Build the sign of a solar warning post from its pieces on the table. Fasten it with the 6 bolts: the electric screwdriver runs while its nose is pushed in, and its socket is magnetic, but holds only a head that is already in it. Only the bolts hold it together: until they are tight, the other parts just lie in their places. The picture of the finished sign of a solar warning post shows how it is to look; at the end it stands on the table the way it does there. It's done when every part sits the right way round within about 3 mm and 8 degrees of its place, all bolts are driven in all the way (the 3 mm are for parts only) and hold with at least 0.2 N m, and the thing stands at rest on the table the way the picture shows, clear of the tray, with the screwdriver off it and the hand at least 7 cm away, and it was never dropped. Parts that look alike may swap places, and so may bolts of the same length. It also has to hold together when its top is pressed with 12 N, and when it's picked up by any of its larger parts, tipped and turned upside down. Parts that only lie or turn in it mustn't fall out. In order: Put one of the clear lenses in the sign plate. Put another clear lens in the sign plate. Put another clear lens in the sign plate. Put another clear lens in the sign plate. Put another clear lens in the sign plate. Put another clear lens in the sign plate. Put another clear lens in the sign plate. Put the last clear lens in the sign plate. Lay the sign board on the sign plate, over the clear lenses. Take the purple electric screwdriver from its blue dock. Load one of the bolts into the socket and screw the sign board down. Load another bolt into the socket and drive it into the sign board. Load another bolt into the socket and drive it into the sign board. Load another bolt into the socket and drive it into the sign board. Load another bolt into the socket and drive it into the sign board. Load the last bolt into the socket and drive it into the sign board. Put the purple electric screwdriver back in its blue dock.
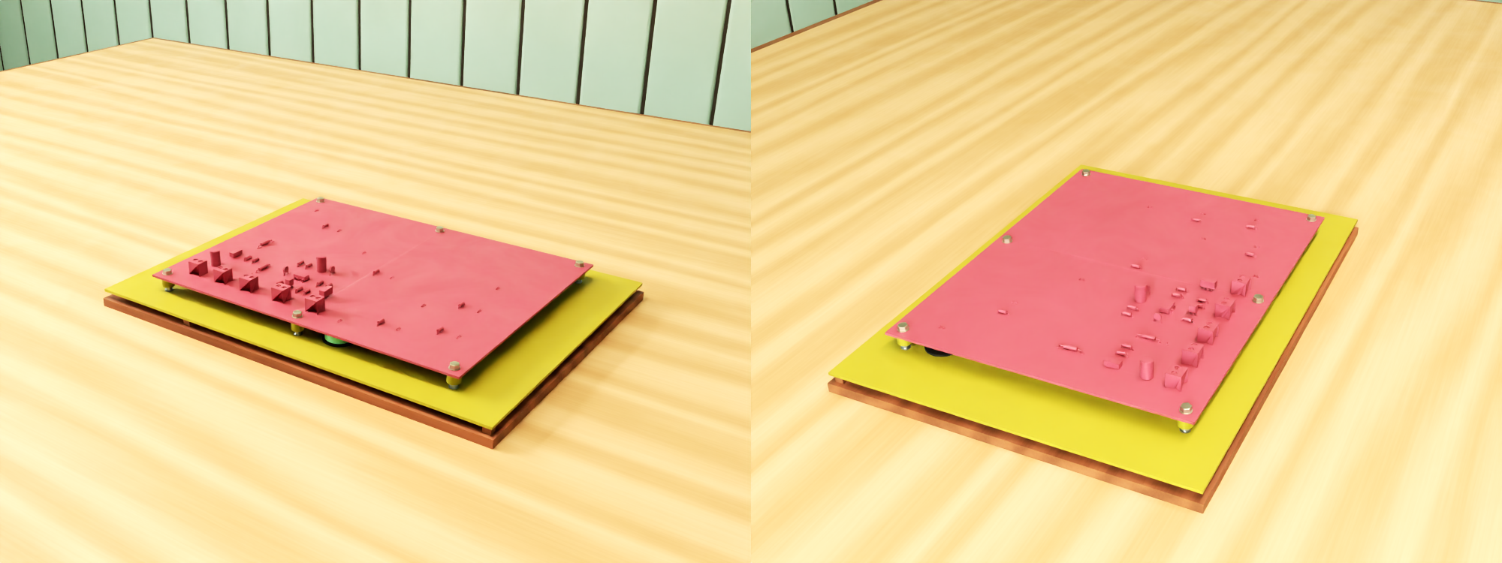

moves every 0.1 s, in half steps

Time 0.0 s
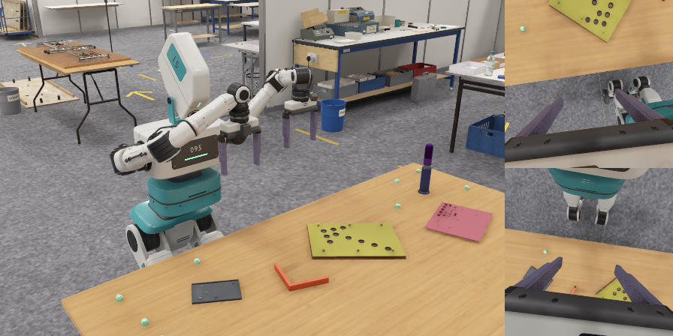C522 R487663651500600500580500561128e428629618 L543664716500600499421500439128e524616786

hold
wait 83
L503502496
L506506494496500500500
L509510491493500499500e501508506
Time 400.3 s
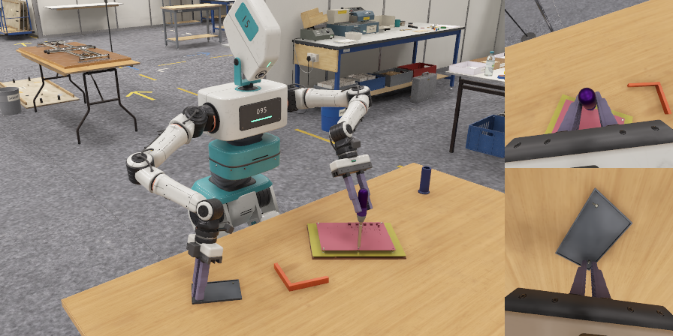C522 R455726554483596476557490419011e408647616 L587685609524582447409500459032e599619714

L498502501
L498504501
hold
hold
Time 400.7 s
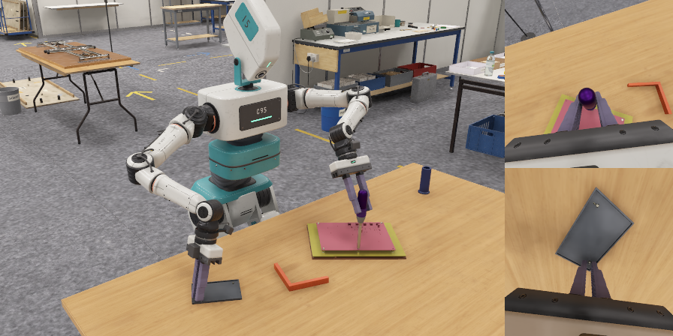C522 R455726554484596476557490419011e408647616 L586685609524581447409500459032e599619714

R500500500500500500489
hold
hold
hold
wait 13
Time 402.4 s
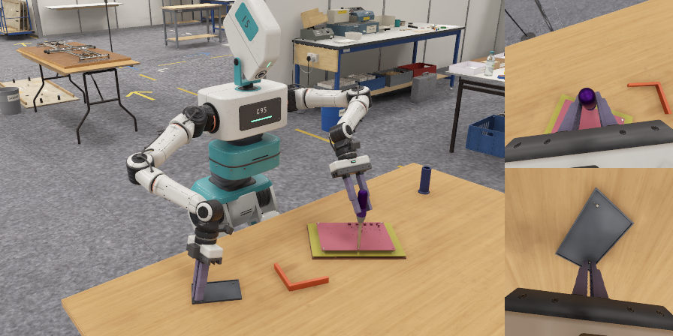C522 R455726554484596476557490419006e408647616 L586685609524581447409500459032e599619714

R505496509 L500500500
R510492519 L500504500
R512496523
R510506519 L501504502
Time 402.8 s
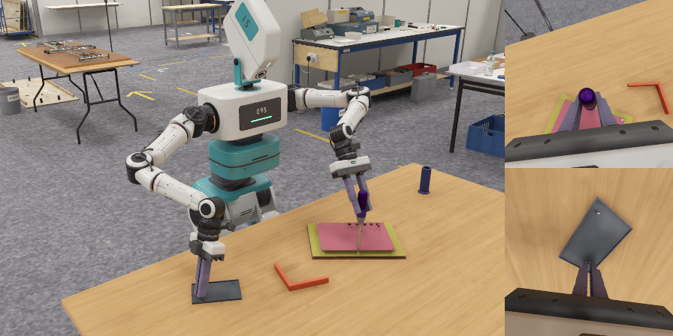C522 R457725557484596476557490419006e408647617 L586686609523581447409500459032e599619714

R507508512 L501508502
R504502503500500500515 L502512499
R502500499500500500505 L502512499
hold
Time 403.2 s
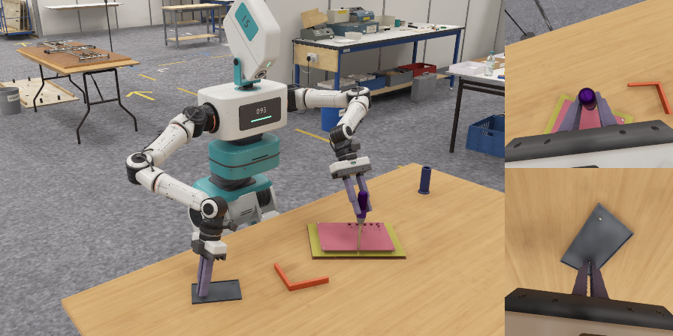C522 R457726559483596476557490419017e408647617 L586686609523582447409500459032e599620714

L500510500
hold
hold
hold
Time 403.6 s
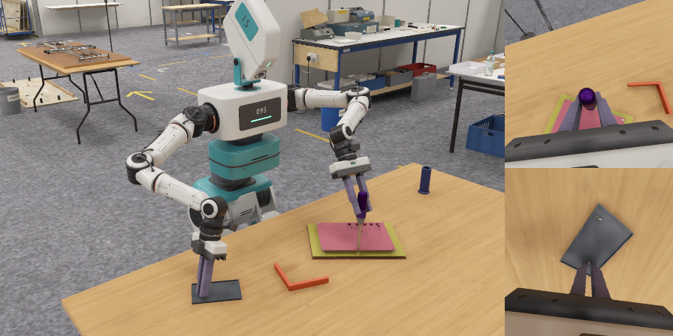C522 R457726559484596476557490419011e408647617 L586686609524582447409500459032e599620713

hold
hold
hold
hold
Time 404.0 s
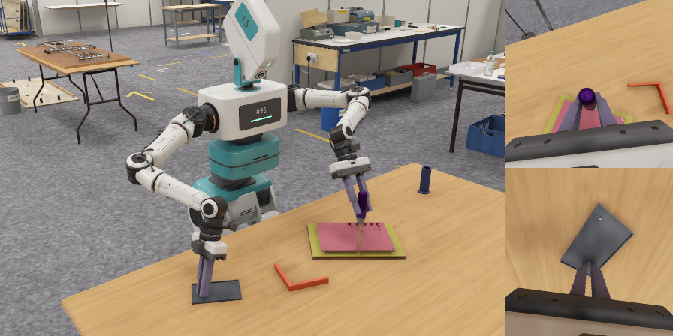C522 R457726559484596476557490419011e408647617 L586686609524582447409500459032e599620713

R500500500503500501500
R499498498506502499500
R499498498507502496500
R499500498507500496500
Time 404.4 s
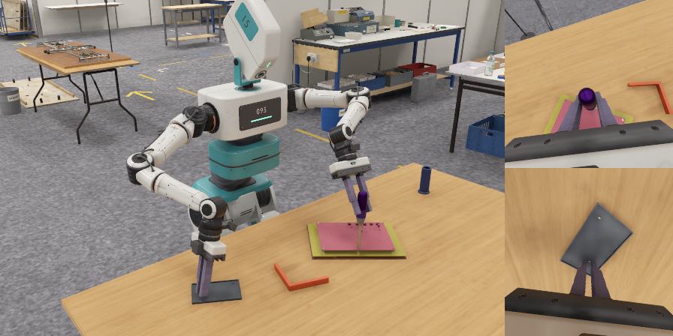C522 R457726559484597480556492418011e408647616 L586686609524582447409500459032e599620713

R499502498509500495500
R499502498509502495500
R499502498508502498500 L502510499
R499502498508500498500
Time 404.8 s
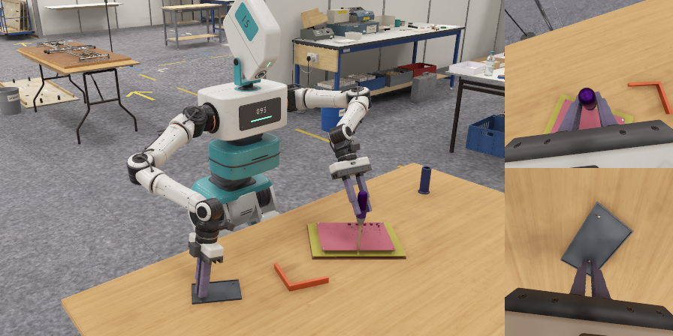C522 R457726558487598486556496417011e410647616 L586687609524582447409500459032e599620713

R497502499507500496500
R497502499507502496500
R497504499508502498500
R502506499506500499500
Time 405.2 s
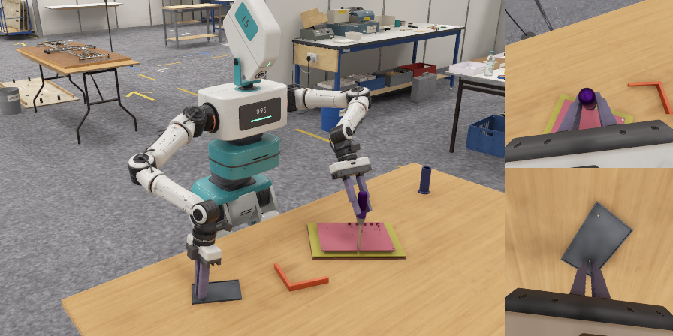C522 R456727558490599492555499416011e411647615 L586687609523582447409500459032e599620713

R501504497
hold
hold
R500502500500500500489 L500510500
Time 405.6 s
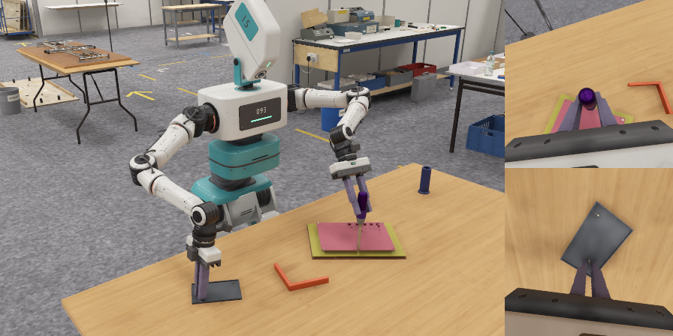C522 R456727558490599493555500417011e411648615 L586687609523582447409500459032e599620713

hold
hold
hold
L502510499
